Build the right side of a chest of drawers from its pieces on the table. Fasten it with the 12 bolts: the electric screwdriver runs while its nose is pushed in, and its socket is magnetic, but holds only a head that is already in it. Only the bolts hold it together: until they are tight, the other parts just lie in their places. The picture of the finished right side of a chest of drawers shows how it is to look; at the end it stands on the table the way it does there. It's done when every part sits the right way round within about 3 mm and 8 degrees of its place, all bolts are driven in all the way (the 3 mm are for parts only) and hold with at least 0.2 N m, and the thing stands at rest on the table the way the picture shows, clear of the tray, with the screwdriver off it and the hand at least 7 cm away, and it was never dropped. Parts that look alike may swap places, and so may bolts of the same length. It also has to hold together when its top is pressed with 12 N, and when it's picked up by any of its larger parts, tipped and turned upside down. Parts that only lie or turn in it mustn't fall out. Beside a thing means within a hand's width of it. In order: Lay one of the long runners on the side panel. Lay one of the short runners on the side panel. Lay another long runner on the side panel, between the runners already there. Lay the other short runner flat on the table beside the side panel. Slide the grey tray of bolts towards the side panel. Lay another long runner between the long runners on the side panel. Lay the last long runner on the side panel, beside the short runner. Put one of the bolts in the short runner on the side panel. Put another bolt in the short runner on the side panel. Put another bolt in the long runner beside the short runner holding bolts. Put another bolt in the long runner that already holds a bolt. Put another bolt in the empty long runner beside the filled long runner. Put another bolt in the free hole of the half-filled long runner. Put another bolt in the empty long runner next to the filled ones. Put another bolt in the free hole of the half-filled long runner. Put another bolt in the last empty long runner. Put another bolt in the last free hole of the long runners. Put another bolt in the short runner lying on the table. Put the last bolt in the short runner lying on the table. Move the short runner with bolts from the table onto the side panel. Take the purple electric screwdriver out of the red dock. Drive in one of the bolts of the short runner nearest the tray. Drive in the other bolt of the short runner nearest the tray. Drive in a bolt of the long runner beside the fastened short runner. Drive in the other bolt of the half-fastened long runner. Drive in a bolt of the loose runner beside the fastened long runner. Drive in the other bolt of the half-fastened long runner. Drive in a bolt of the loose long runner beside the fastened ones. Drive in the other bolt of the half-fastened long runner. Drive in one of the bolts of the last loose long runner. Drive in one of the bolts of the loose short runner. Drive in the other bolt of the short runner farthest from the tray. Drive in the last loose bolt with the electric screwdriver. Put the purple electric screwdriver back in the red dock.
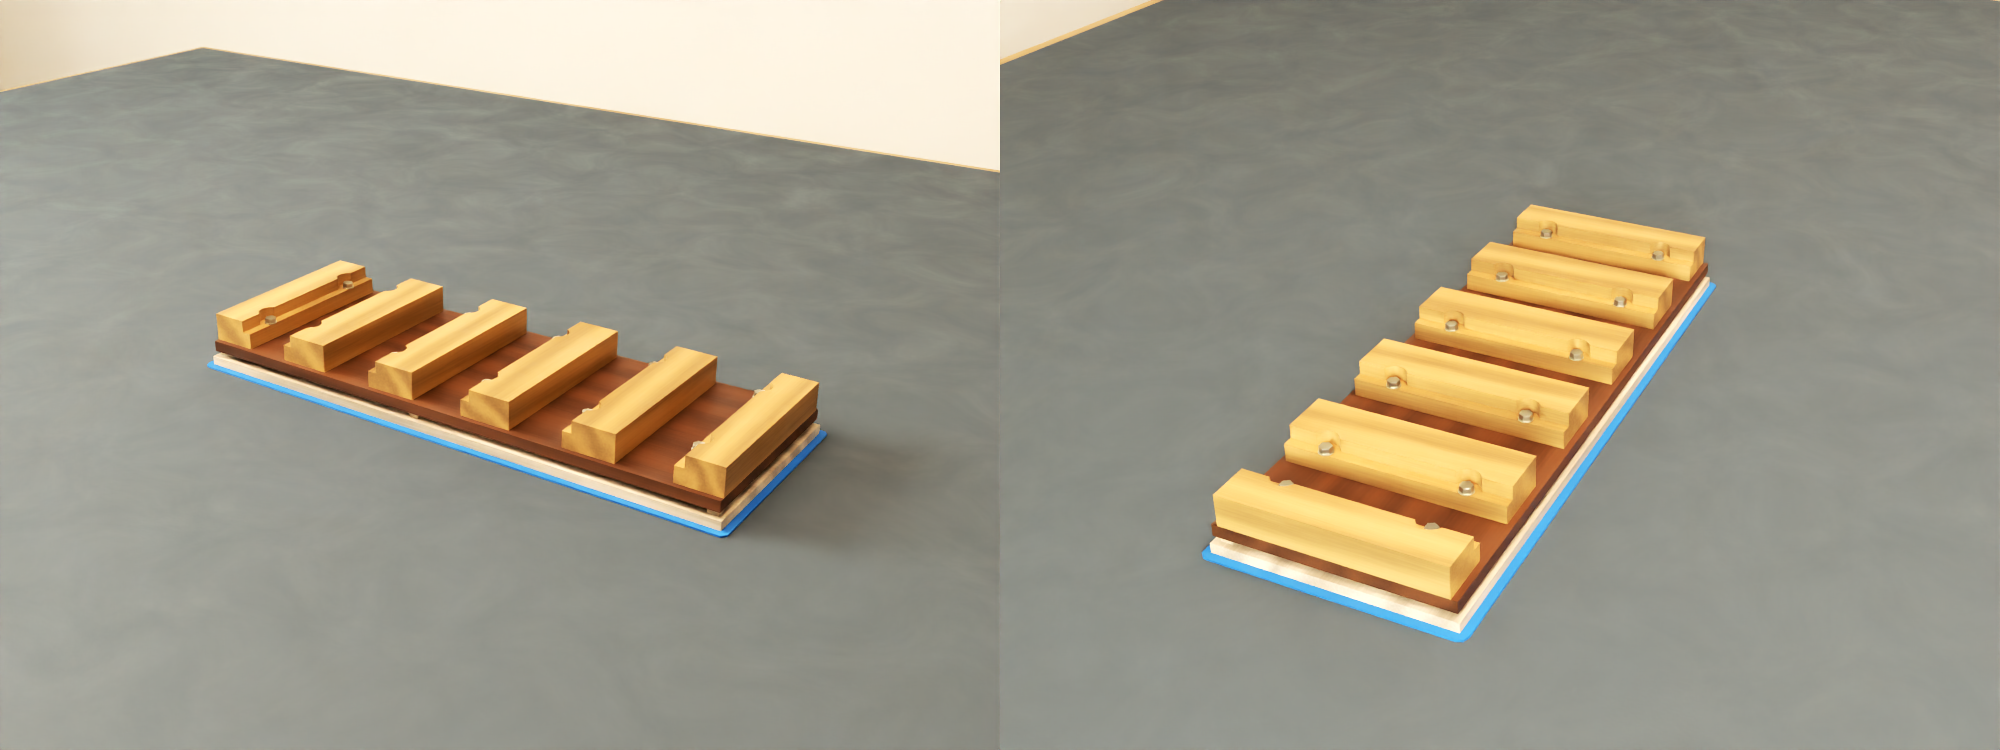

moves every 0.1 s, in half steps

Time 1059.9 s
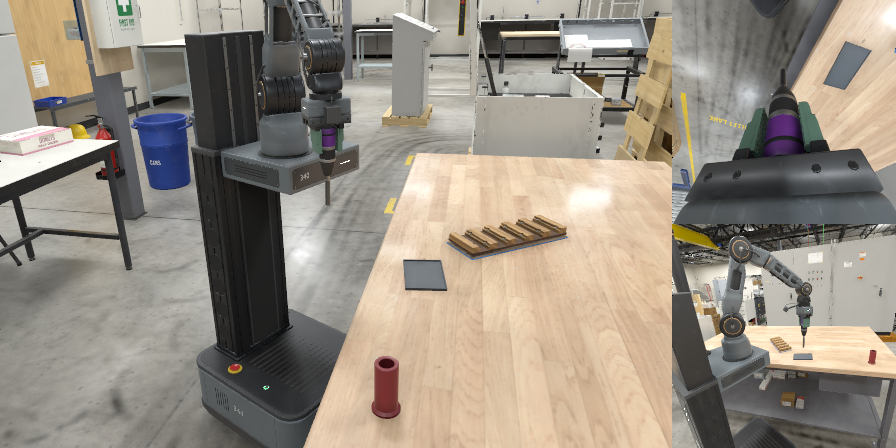C522 R490573538500600500594500533036e468480607

R489498496 B459503414
R492498500500502500500 B458504412
R494496500 B458504413
B459503415
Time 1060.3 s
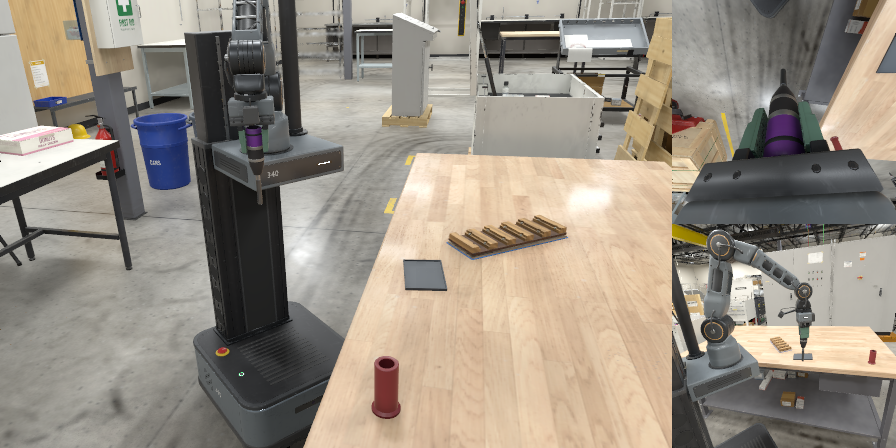C522 R455573543500600500600500509036e447480617

R504498501 B460503418
R506498500 B461503417
R506498500 B461503419
R506498500500498500500 B463503423
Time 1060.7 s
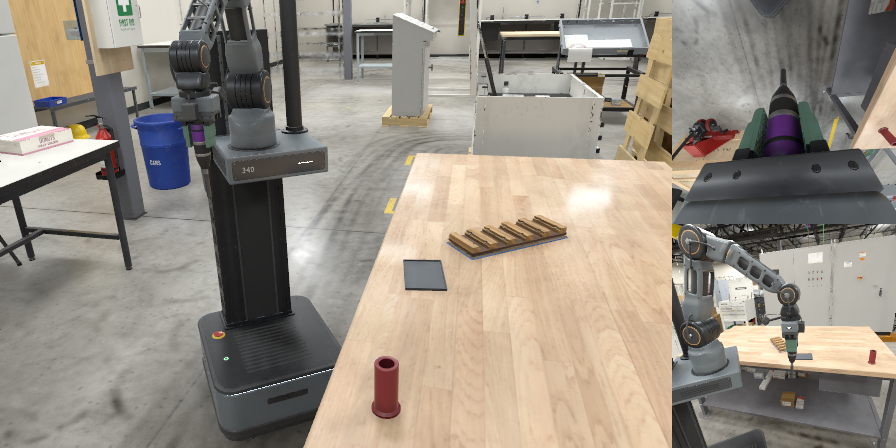C522 R421573557500600500599500485036e432480631

R510498501500496500500 B465503427
R515498498 B468503432
R518498497500496500500 B470502439
R520498496500494500500 B473502445
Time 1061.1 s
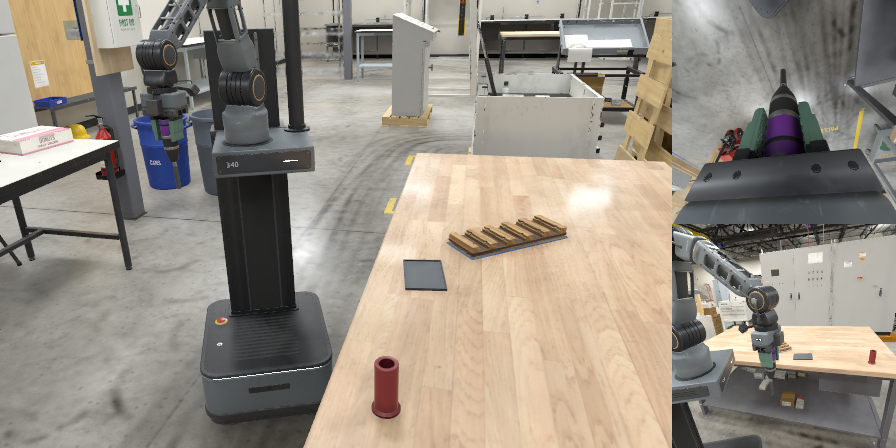C522 R395573577500600500594500465036e422479645

R523498492500494500500 B475502450
R521498494500496500500 B479502456
R521498492500494500500 B482502464
R524498491500494500500 B486501471
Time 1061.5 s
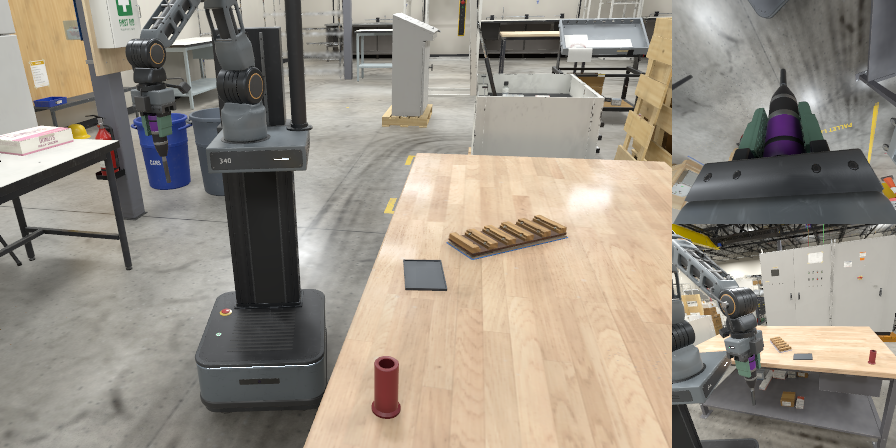C522 R386573590500600500590500457036e418479655

R526498489500494500500 B490501478
R526498489500494500500 B494501486
R524498489500492500500
R523498492500492500500 B505501496
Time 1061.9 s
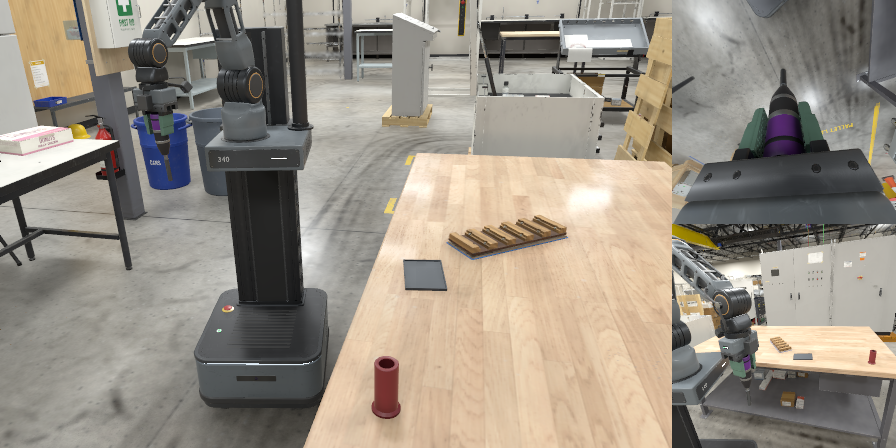C522 R387573593500600500590500457036e417479658

R519498493 B516501497
R511498493500498500500 B529501495
R502500494 B541500491
R494500500 B551500490
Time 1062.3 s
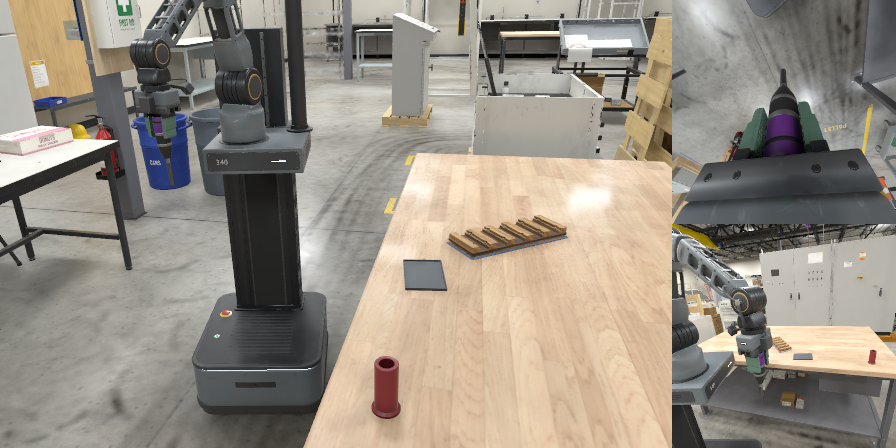C522 R391573583500600500592500461036e418479647

R491500501500502500500 B559500491
R496498499 B564499493
R501498498 B567499492
B567499493
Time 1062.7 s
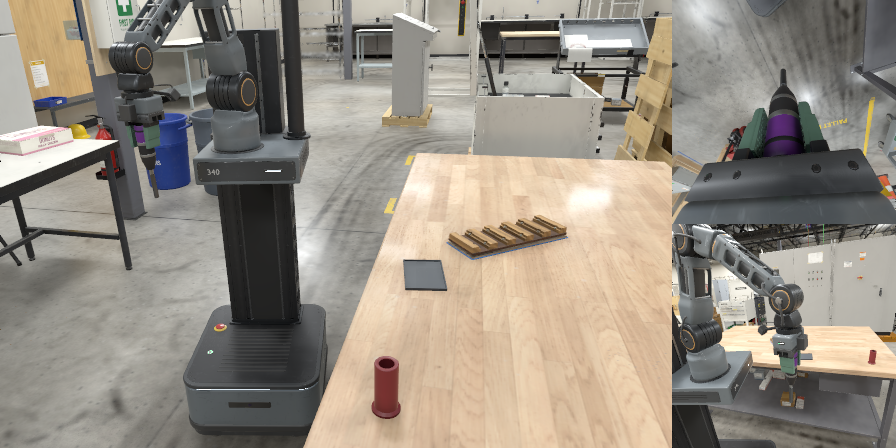C522 R388573555500600500591500459036e417479622

R502498501500498500500 B564499495
B559498495
B552498496
R502498501 B541498498
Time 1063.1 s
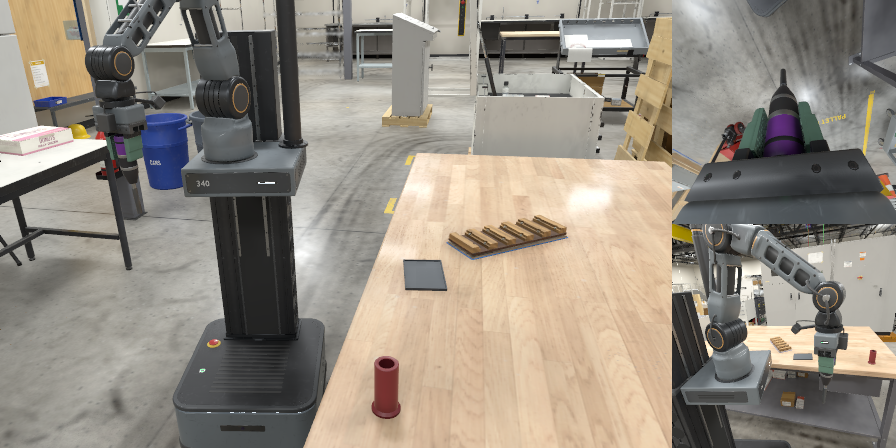C522 R386574530500600500591500459036e416479597

R504496501500498500500 B530499501
R506496502 B517499501
R506496502
hold
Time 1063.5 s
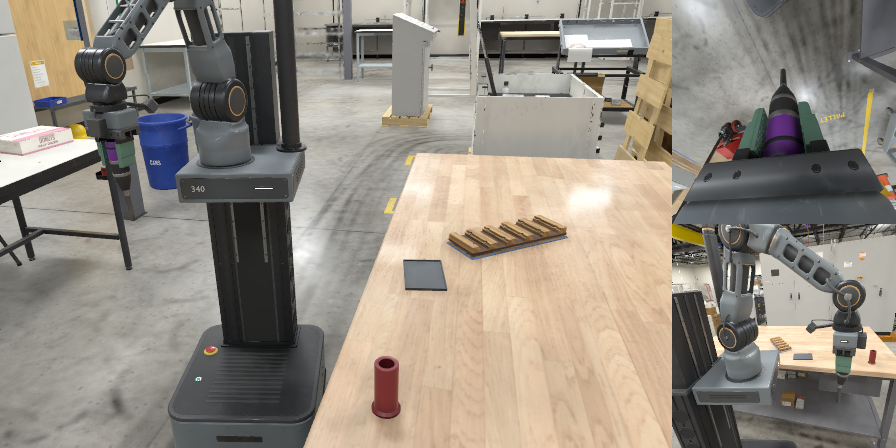C522 R386574522500600500591500460036e415479588

R501496502
hold
hold
hold
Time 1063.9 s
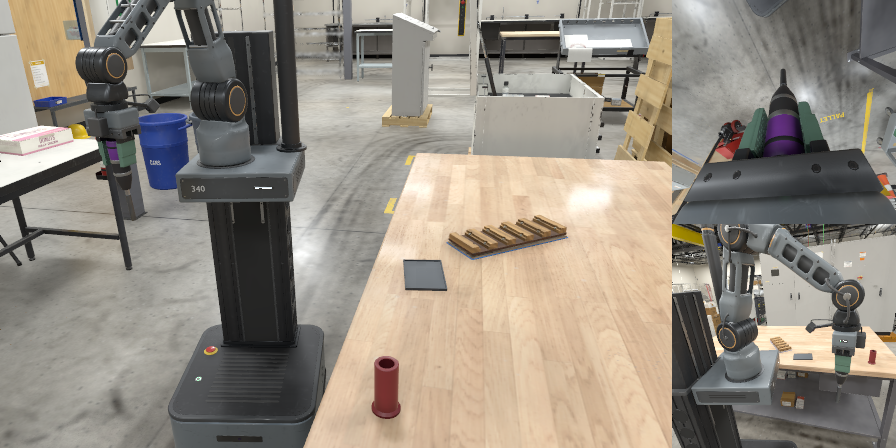C522 R387573522500600500591500460036e415479588

hold
hold
hold
R498498501
R500498500 B500500500
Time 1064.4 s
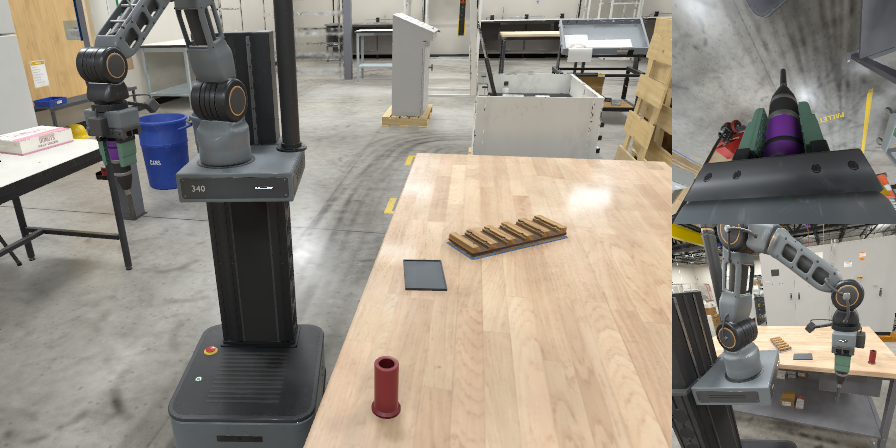C522 R387573522500600500592500460036e415479588

hold
R504498499 B502500504
R507498498500498500500 B504500511
R517498493500496500500 B507500521
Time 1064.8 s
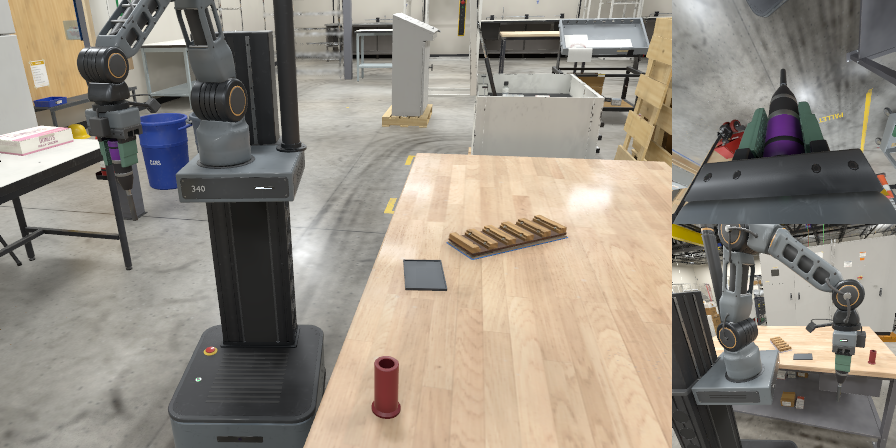C522 R388573521500600500592500461036e416479588

R524498491500492500500 B509500530
R528498492500492500500 B512500538
R527498494500492500500 B514501545
R527498494500492500500 B517501552
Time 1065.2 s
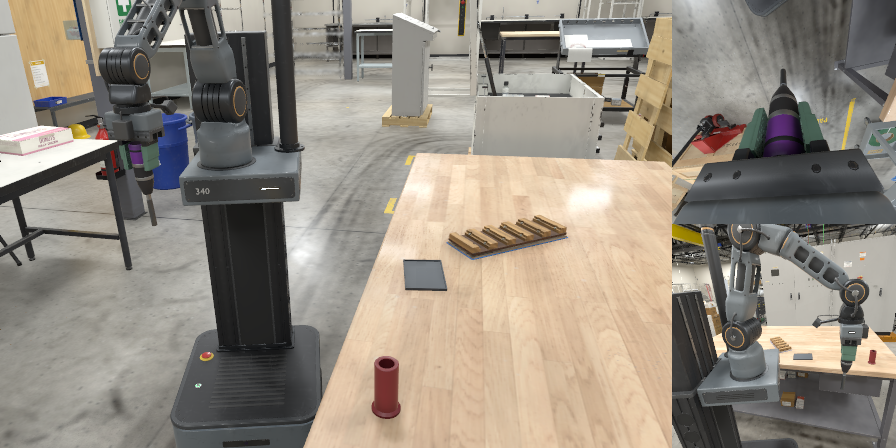C522 R401573513500600500596500473036e421479582

R526498496500494500500 B519501558
R524498497500494500500 B521501563
R521498498500494500500 B523502570
R521498500500494500500 B524502576
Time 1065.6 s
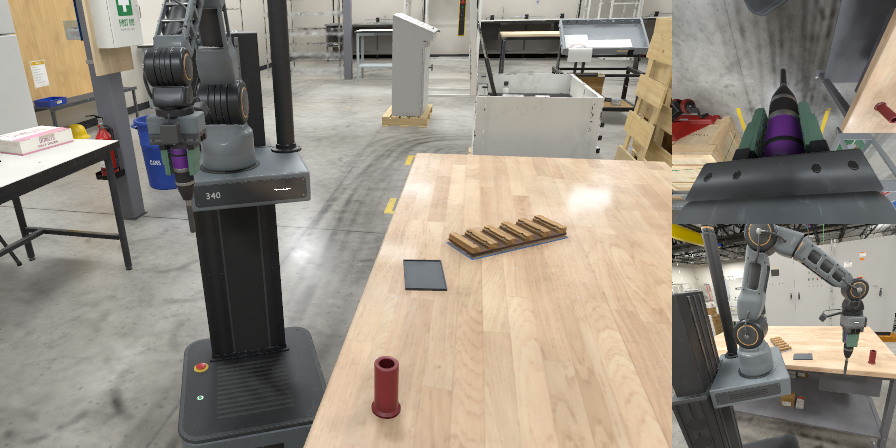C522 R429573501500600500600500498036e429479574

R521498500500494500500 B525502580
R516498503 B527502582
R514498502500496500500 B528503585
R510498501 B529503587
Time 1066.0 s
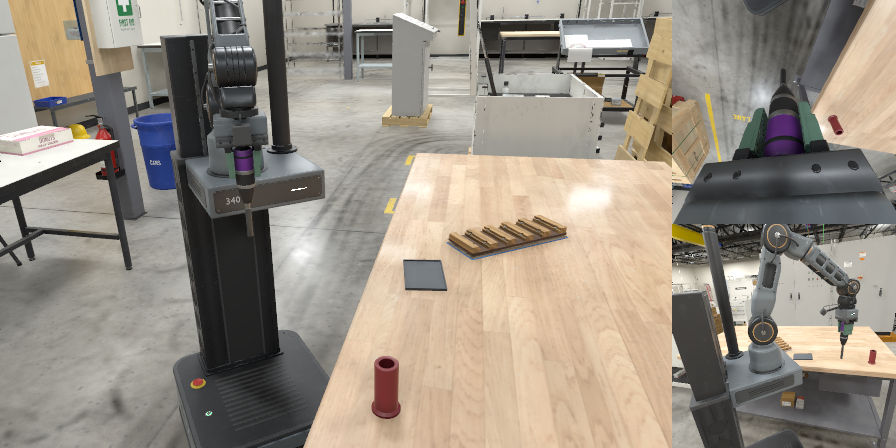C522 R461573496500600500597500524036e442479566

R510498503500498500500 B529503588
B529503587
B529503588
B529503585
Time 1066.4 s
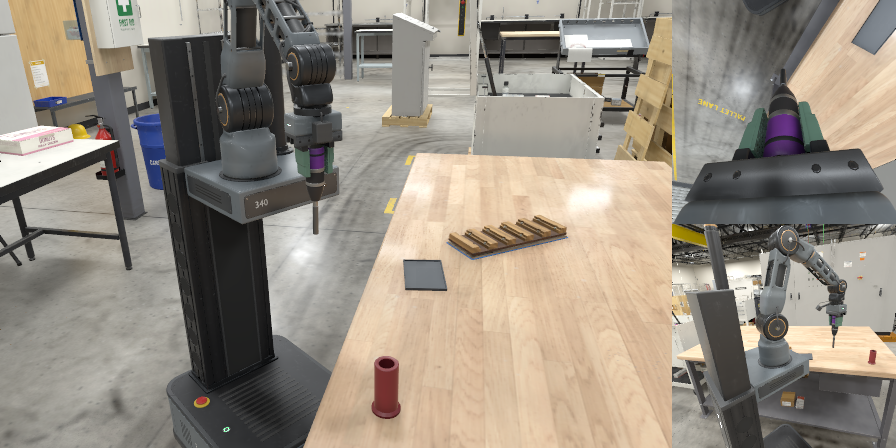C522 R494573498500600500587500549036e457479560

R498498499 B528503583
R494498498 B527503580
R493498496500502500500 B526502577
R492496493 B525502573
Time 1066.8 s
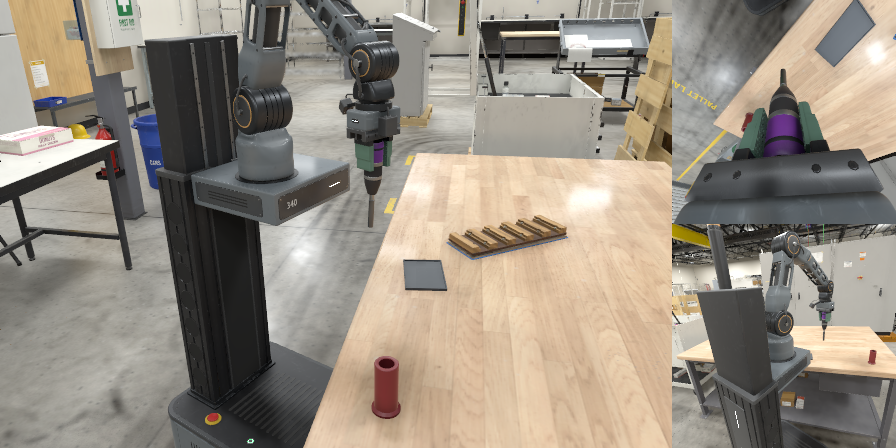C522 R521573506500600500574500568036e471479558

R492498491500504500500 B524502570
R492498493500504500500 B522502565
R490498491500504500500 B520502558
R488498486500504500500 B518502552
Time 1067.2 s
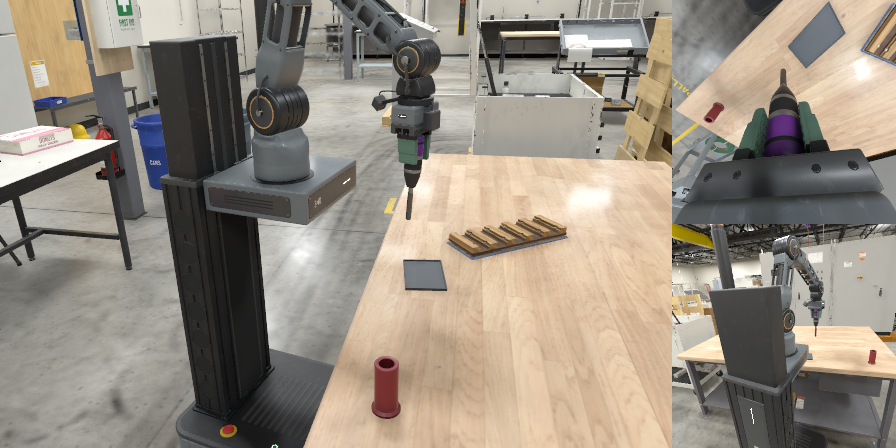C522 R541573515500600500561500579036e483479558

R486498483500506500500 B515501545
R487498481500508500500 B513501538
R487496481500506500500 B510501532
R489496482500506500500 B508501525
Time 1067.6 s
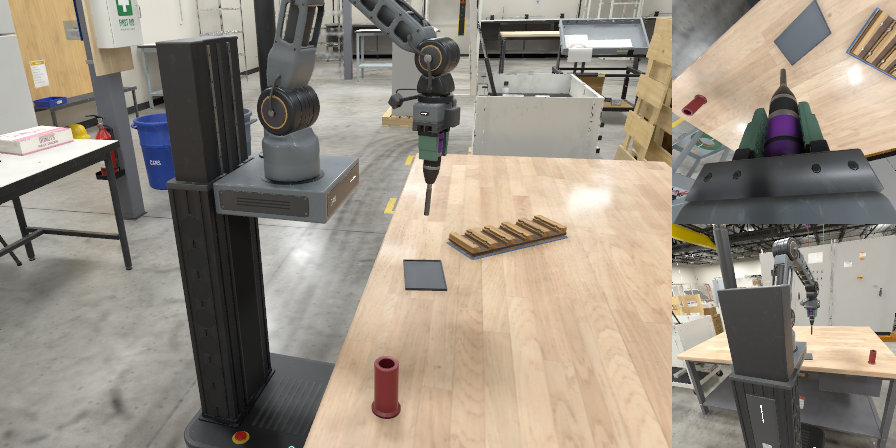C522 R551573520500600500555500583036e490479559

R487498479500506500500 B505501516
R486498477500508500500 B502501509
R486498477500508500500
R487498481500506500500
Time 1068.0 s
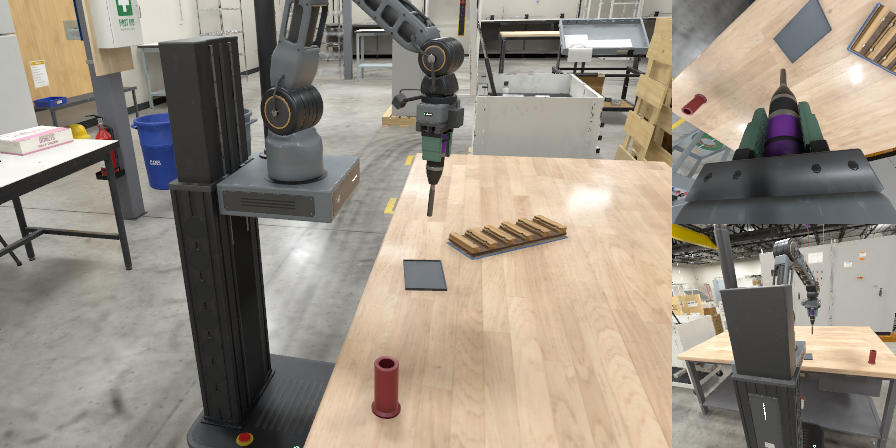C522 R552573518500600500557500582036e491479558

R491498487
R496498493500502500500
hold
R498498499
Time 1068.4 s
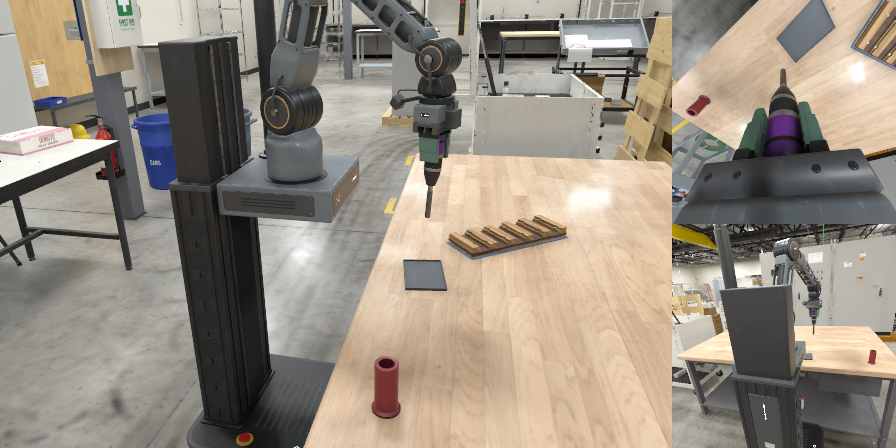C522 R550573516500600500559500581036e491479558

R498498499
hold
hold
hold
B500500500
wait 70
R497500491
R494502479500498500500
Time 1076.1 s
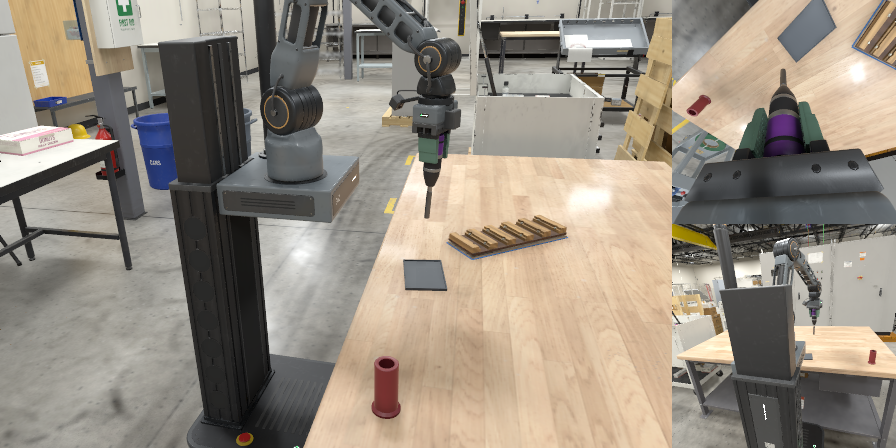C522 R550573515500600500559500581036e491479558

R488506459500494500500
R481508440499492498500
R474514421499492498500
R470520407498490499500
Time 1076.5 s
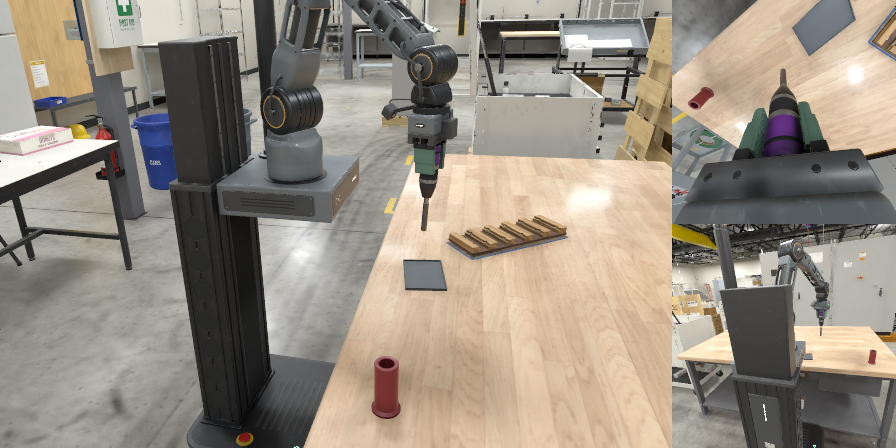C522 R546576504501600500555499584036e493481553

R468522400498488499500
R467518398499488498500
R467516398499488498500
R469516396498488499500
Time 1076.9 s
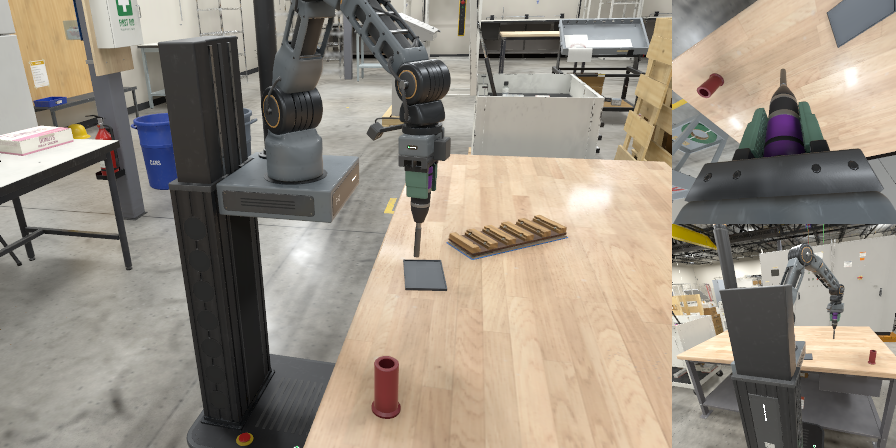C522 R538581480503600500546499589036e495485541

R471518397498488499500
R469518396498488499500
R467516398499488498500
R468516400499488498500
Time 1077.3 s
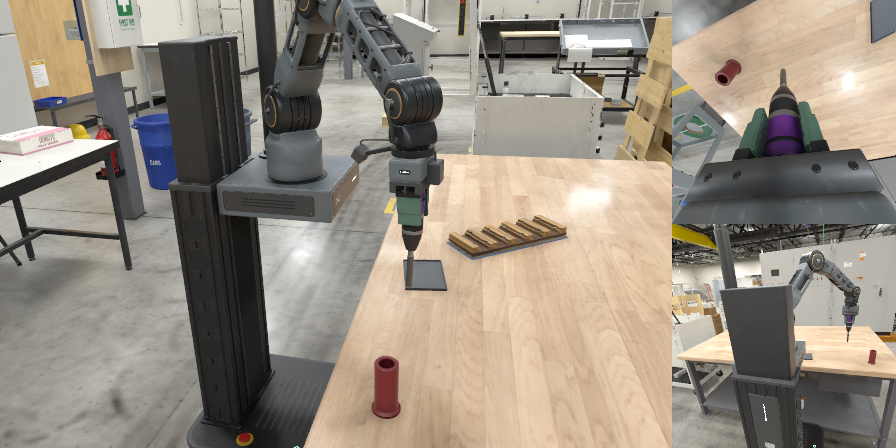C522 R532585459504600500538499592036e496493527

R468516400498488499500
R470518401498488499500
R470520401499488498500
R470522401499488498500
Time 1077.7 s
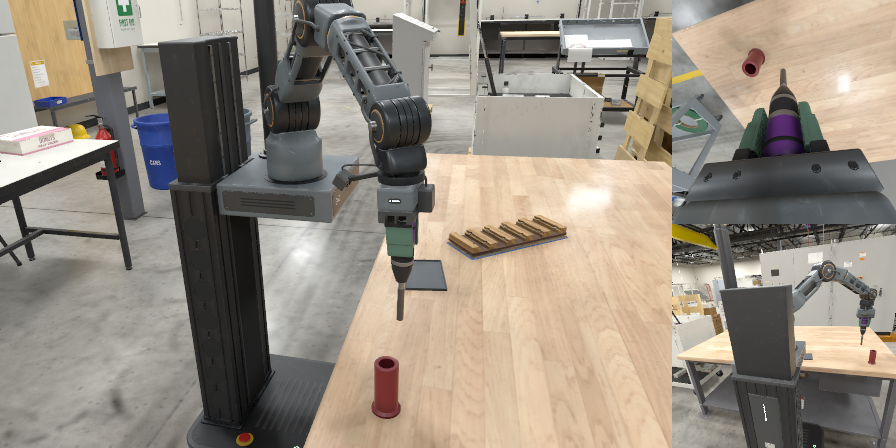C522 R526588441505600500531499595036e496505514

R472518408496490499500
R478514422498492499500
R484508443498492499500
R489504461
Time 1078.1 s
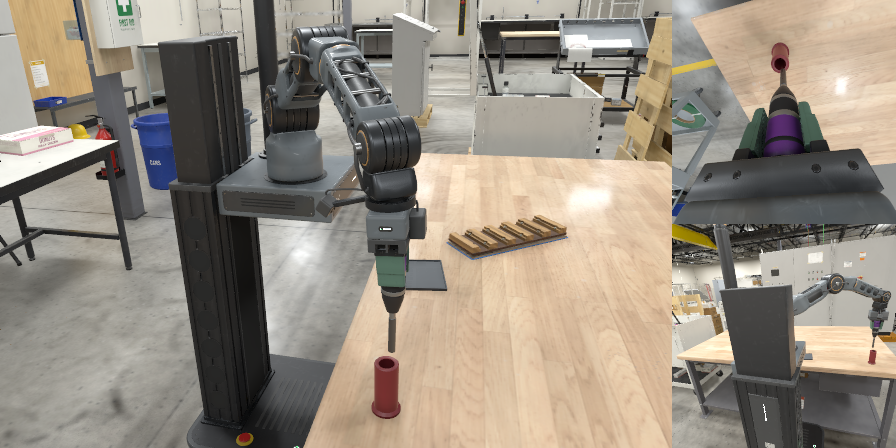C522 R520592423506600499524499597036e494519503

R494500479498498499500
hold
hold
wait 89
R499498502
